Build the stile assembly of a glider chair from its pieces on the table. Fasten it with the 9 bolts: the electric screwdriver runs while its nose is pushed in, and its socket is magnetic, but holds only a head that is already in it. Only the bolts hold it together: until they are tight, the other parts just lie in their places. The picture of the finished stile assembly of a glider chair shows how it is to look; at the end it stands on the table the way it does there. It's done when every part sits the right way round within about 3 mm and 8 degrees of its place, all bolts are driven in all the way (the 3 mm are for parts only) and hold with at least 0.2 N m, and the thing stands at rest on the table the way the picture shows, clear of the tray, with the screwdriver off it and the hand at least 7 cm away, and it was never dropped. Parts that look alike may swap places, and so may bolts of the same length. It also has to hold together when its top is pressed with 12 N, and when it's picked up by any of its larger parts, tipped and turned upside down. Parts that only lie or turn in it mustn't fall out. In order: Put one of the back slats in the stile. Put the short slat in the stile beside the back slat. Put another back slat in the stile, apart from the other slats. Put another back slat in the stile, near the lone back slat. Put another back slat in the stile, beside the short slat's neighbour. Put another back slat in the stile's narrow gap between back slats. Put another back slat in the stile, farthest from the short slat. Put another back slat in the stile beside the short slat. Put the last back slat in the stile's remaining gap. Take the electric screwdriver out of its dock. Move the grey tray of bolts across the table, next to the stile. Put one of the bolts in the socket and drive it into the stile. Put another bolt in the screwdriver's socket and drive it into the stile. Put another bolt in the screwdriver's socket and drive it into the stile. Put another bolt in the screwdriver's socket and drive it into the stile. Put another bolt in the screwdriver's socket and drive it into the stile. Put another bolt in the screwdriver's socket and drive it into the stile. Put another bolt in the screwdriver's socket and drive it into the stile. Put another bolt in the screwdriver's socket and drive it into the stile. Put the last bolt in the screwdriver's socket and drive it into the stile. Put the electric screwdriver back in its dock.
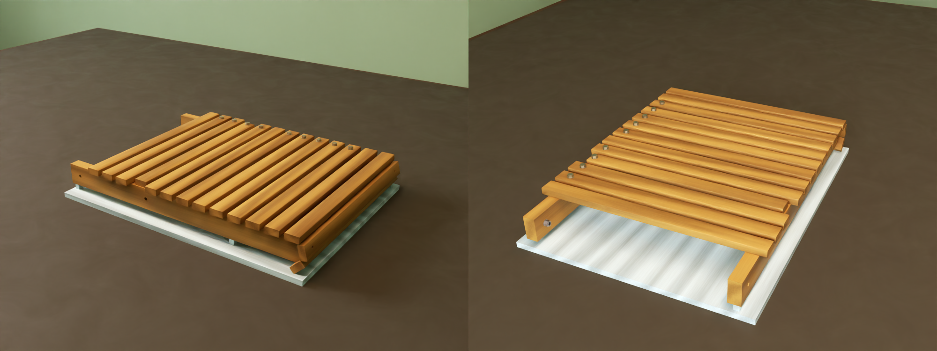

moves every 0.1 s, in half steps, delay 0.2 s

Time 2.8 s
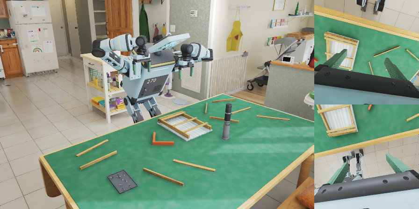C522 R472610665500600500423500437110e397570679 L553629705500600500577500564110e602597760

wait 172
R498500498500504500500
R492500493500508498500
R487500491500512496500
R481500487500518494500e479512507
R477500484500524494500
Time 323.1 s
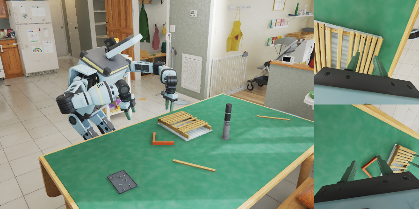C522 R459659595517594529533467588059e377623557 L519673652494600495440500580044e501617729

L500488500
hold
hold
hold
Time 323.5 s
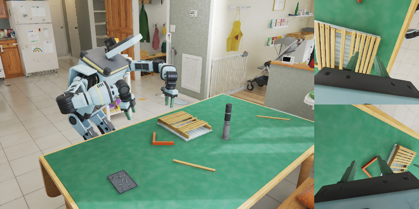C522 R459659595517594529533467588059e377623557 L519667652494600495440500580044e501613729

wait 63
B502502508
B505507524
R502500502 B508512542
B510516555
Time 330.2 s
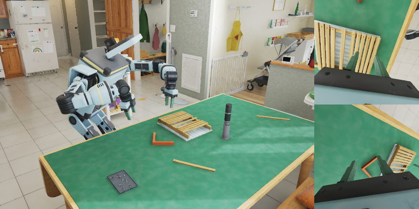C522 R461659597517594529531467589059e383623557 L520667654494600495439500579044e502613733

B511518561
B511517558
B509514550
B506509534
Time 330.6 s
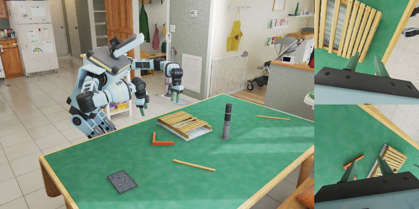C522 R481659613513594531519467593059e407623562 L532667679495600494429500570044e502613752

B503504516
hold
hold
hold
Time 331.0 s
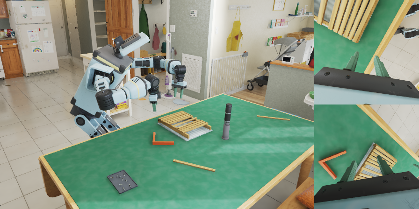C522 R495659628509594532508467594059e427623569 L538667699495600494421500562044e501613768

hold
hold
hold
hold
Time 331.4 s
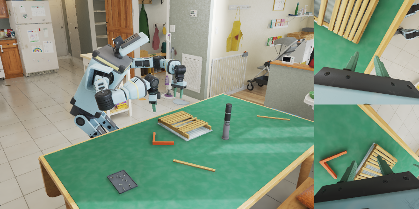C522 R495659627509594532509467594059e426623569 L538667698495600494422500562044e501613767

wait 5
R502500498500500500505
R507504490496498500500
R516508479492496497503
R529514460486494497500
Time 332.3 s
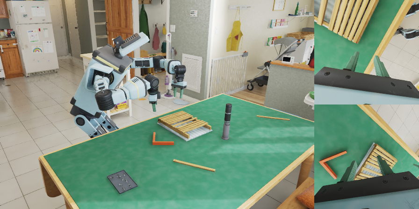C522 R495659627509594532508467594064e427623569 L538667698495600494422500562044e501613767

R538520441480490497506
R550524425474486494500
R558526416470484494505
R563524412468484494500
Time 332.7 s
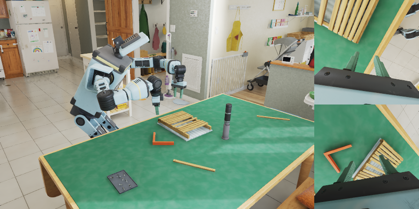C522 R501662619510597524503476597072e429624569 L538667698495600494421500562044e501613767

R562522414468486496506
R558522416468486496500
R556524416470484498505
R558522414468484498500
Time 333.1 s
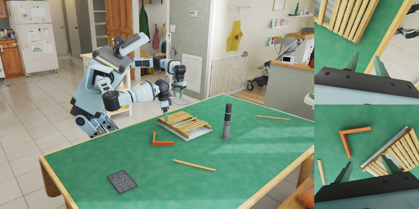C522 R515668599512599501490500600083e438626573 L538667698495600494422500562044e501613767

R562520414468484500506e541496519
R562520414468484500500
R560520414468486500504
R556520422472486502500
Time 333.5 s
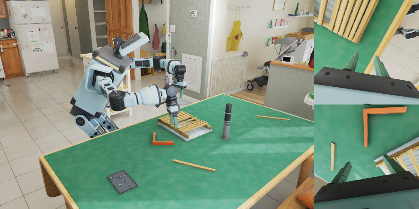C522 R528673581513597480478522595094e446626577 L538667698495600494422500562044e501613767

R551520434474488502500
R538514453480492501500
R522508472488494499500
R511504487494496500500
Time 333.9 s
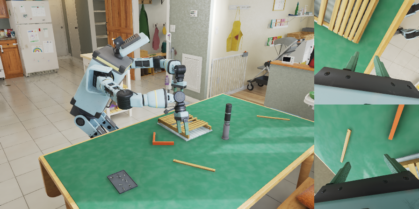C522 R538677566514592465470538587098e454627582 L538667698495600494422500562044e501613767

R502502496498500500505
hold
hold
R500500500500500500497
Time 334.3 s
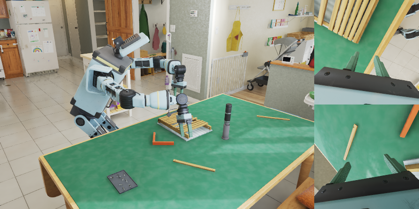C522 R541678562515590460468543585103e456627584 L538667698495600494422500562044e501613767

hold
hold
hold
hold
